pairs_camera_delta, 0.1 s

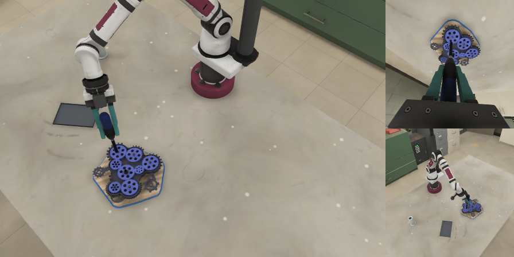R -244 12 1023, 13 88 47, 96 -22 15, 30. Camera 1024, 0 -57 -82

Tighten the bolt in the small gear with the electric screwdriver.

position x=+2 y=+23 z=-17 rotation rx=-0.3 ry=+0.0 rz=+0.1 grip=-10
